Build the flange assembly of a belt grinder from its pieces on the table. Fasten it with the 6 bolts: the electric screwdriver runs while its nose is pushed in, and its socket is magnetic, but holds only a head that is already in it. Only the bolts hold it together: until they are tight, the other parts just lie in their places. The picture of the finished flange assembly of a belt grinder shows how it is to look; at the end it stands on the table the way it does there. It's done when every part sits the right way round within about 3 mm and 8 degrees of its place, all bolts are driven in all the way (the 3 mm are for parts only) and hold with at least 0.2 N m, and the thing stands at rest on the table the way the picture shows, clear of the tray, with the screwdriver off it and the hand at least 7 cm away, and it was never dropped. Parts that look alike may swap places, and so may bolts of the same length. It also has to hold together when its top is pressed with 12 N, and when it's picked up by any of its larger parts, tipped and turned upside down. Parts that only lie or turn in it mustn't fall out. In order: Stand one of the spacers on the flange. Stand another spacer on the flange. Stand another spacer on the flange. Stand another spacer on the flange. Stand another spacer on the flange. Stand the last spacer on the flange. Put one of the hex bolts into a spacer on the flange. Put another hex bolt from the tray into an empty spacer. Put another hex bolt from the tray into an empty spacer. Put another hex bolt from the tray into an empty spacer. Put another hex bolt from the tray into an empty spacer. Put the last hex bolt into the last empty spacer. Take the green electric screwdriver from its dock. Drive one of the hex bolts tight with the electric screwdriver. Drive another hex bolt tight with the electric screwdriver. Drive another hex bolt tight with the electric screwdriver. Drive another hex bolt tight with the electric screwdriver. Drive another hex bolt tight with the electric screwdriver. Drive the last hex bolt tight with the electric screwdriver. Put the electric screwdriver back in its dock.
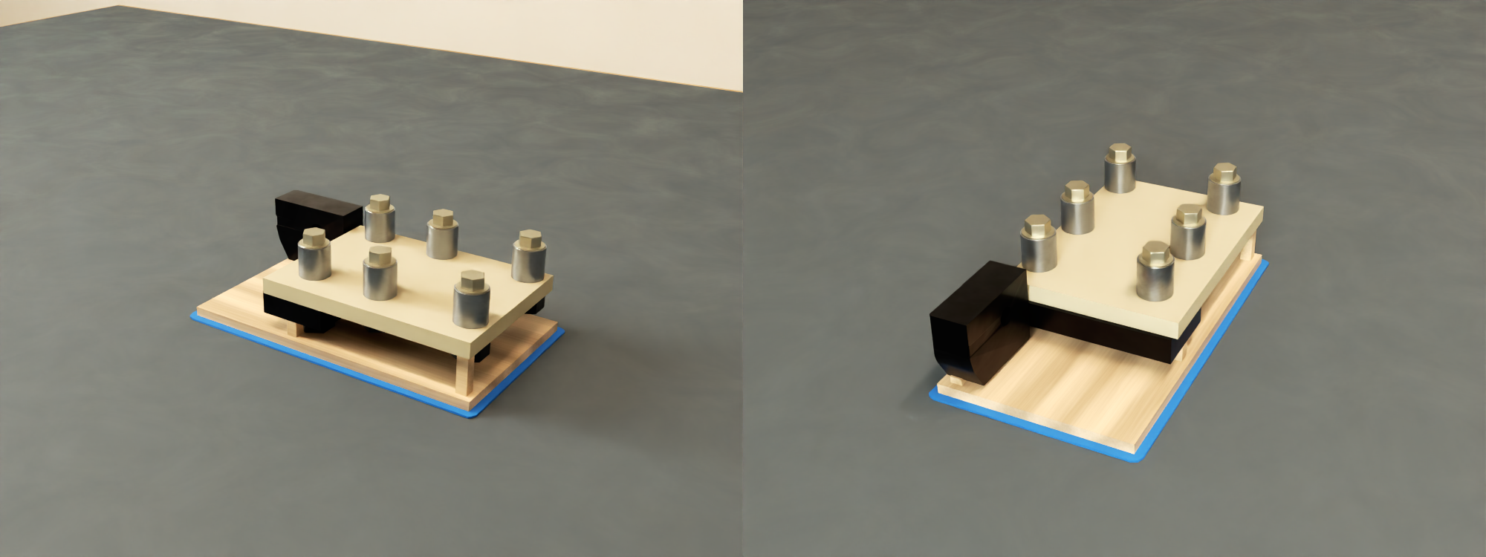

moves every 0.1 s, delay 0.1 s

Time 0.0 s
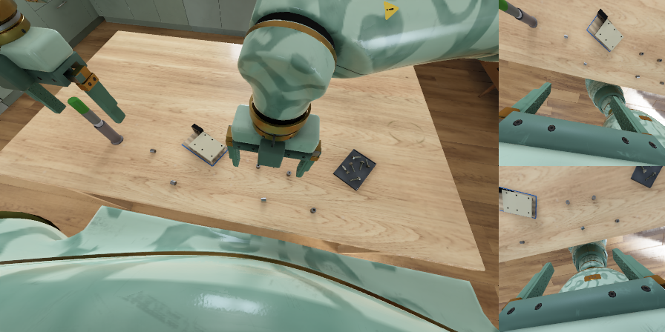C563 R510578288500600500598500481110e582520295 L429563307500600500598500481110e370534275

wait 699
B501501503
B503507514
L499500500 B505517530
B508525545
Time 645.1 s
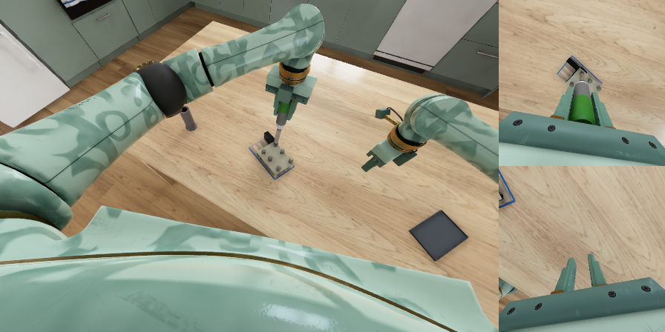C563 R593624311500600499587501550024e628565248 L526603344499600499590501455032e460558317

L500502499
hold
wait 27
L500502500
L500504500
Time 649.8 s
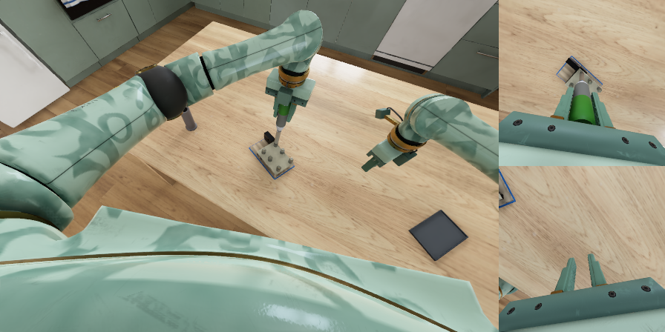C563 R593624311500600499587500550024e628565248 L526605344499600499589501455032e461559316

L499505499
hold
hold
hold
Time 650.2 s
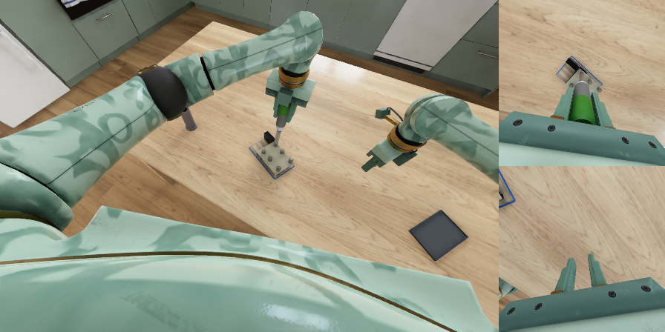C563 R593624311500600499587500550024e628565248 L526605344499600500589501455032e461559316

L499505500
hold
L499505500
hold
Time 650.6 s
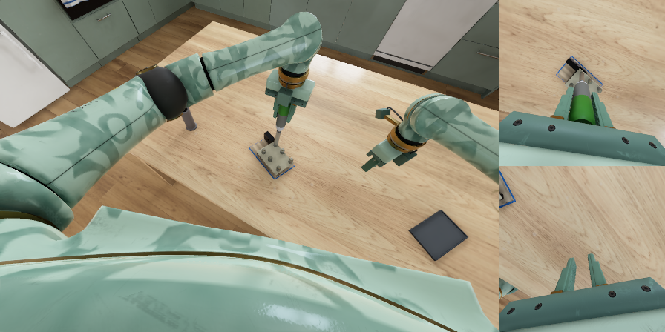C563 R593624311500600499587500550024e628565248 L526606344499600499589501455032e461559316

hold
hold
hold
hold
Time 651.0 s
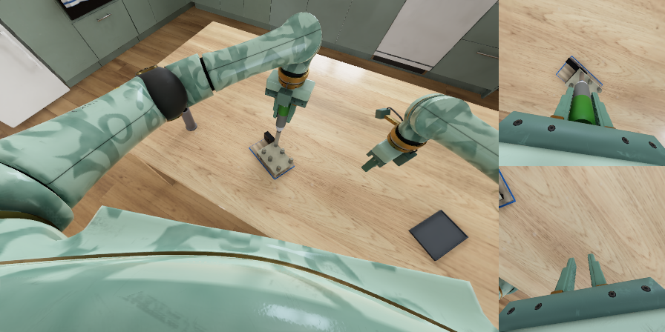C563 R593624311500600499587500550024e628565248 L526606344499600499590501456032e461559316

hold
hold
hold
hold
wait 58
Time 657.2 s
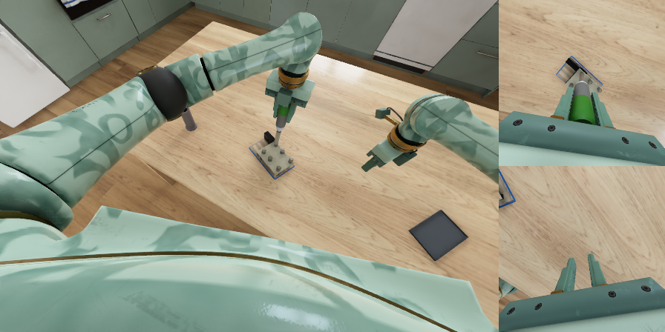C563 R593624311500600499587500550024e628565248 L526606344499600499589501455032e461559316

hold
hold
L499502499
L499499499
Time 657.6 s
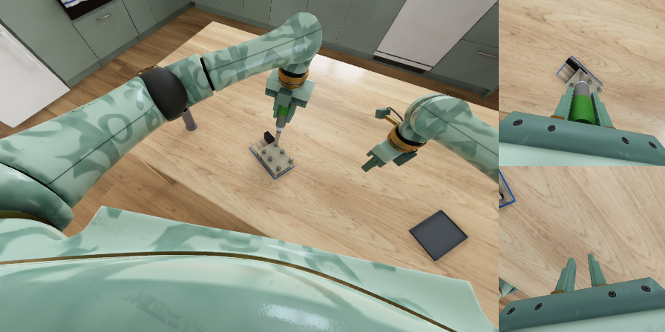C563 R593624311500600499587500550024e628565248 L526606344499600499589501455032e461559316

L499493500
L498486501
L492478503
L484474505
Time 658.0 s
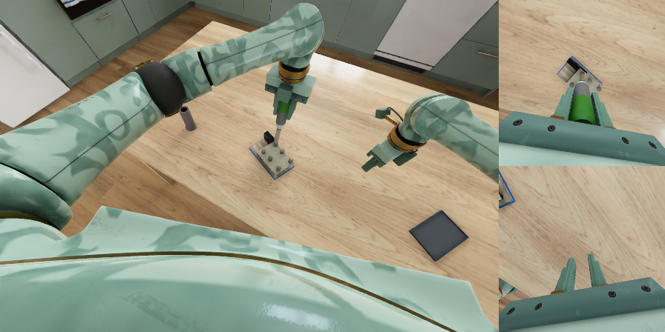C563 R593624311500600499587501550024e627565248 L525601344499600499589501455032e460557317

L474477508
L464481510
L458485512
L455488515e464497502
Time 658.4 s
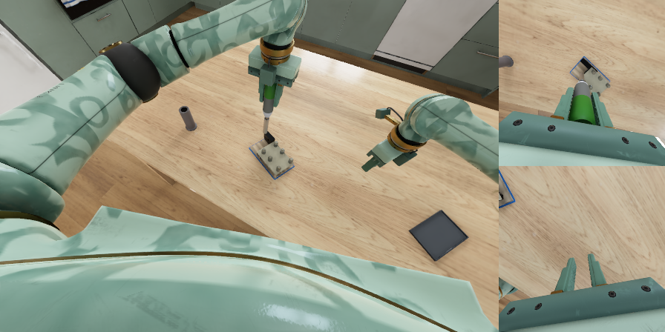C563 R593624311500600499587501550024e628565248 L513593348499600500589501455032e450552320

L453490516
L453491516
L453492516
L453493516
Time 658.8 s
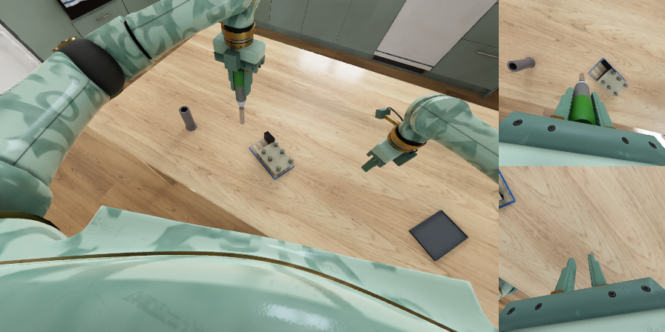C563 R593624311500600499587501550024e628565248 L493589355499600499589501455032e434550320

L453493516e470500494
L453493516
L453493516
L454493516
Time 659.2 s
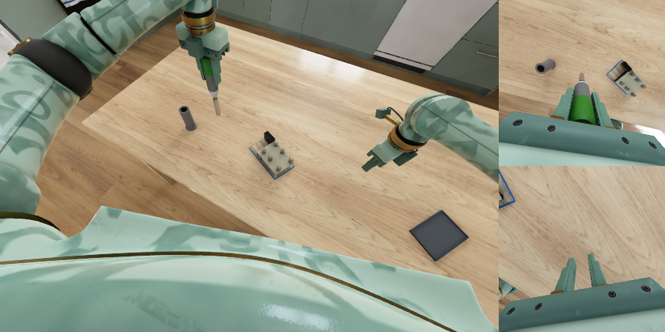C563 R593624311500600499587501550024e628564248 L472586363499600499589501455032e420549318

L454496516
L452498517e483503492
L455500515
L462503513
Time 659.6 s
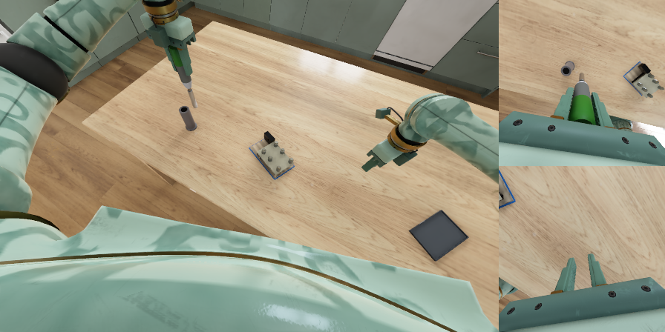C563 R593624311500600499587501550024e628565248 L451585370499600499589500455032e411549315

L473506509
L485508504
L493510501
L498513500
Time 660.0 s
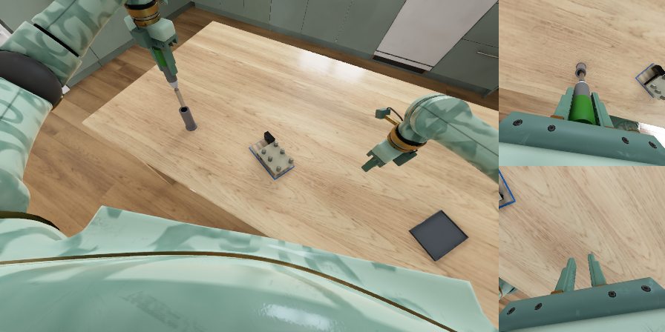C563 R593624311500600499587501550024e628565248 L441588374499600499590501455032e408551313

L500517500
L500522500
L500526500
L500529500
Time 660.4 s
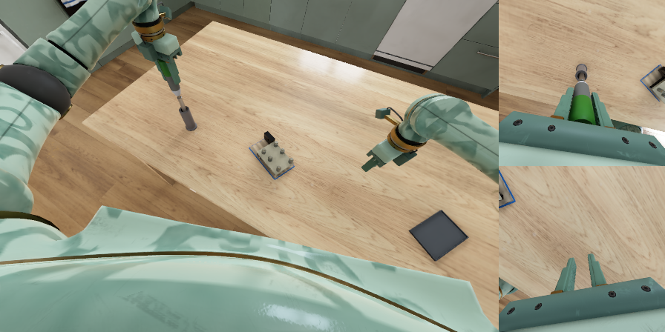C563 R593624311500600499587501550024e628565248 L440598374498600499590501455032e408555312

L501528499
L501524499
L500518499
L499510499
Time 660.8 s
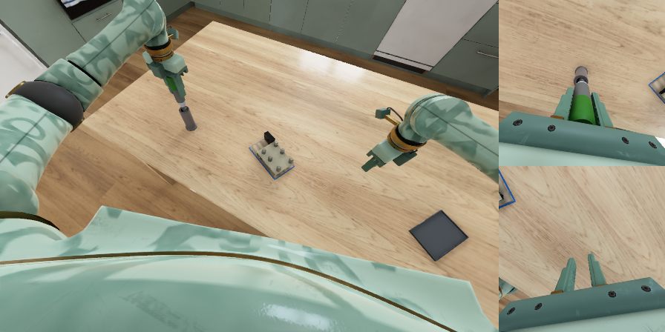C563 R593624311500600499587501550024e628565248 L441610374498600499589501455032e409562310

L499504499
L500500499
hold
hold
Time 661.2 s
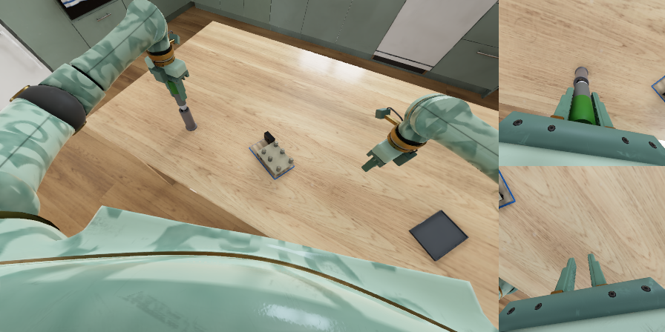C563 R593624311500600499587501550024e628565248 L441612374499600499590501455032e409563309

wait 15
L500500499
hold
L499501499
L500501499
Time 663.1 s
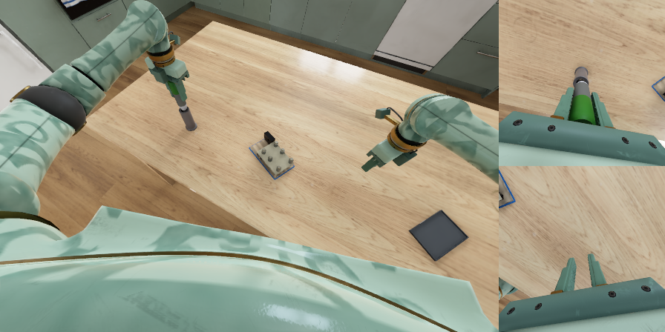C563 R593624311500600499587501550024e628565248 L441613374499600499589501455032e409564309

L500502500
L500503500
L500504499
L499503499
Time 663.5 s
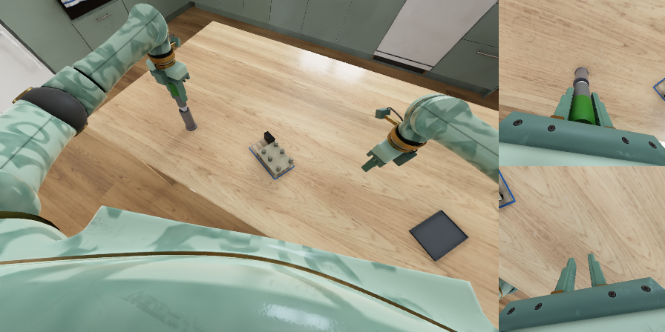C563 R593624311500600499587501550024e628565248 L440614374499600499590501455032e410564309

L499503499
L500502499
hold
L501500499500500500522
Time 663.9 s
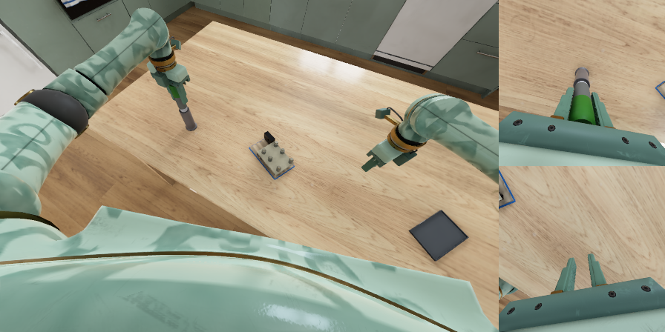C563 R593624311500600499587501550024e628565248 L440616374498600499590501455032e410565309

hold
hold
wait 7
L499498499
L499493499
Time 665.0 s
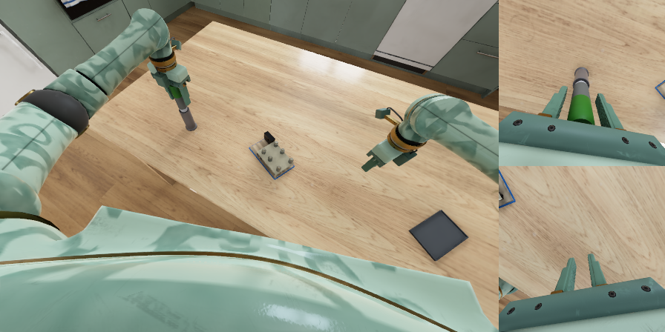C563 R593624311500600499587501550024e628565248 L440616374498600499590501455054e410565309

L499487500
L499479500e499494502
L500472500
L501467500
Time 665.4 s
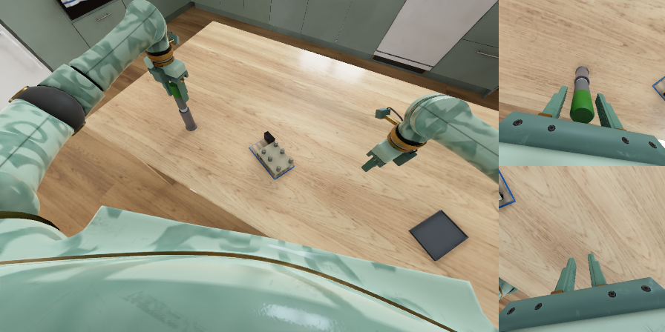C563 R593624311500600499587501550024e628565248 L440611374498600499590501455054e409563309

L501466500
L500467500
L499471499
L499478499
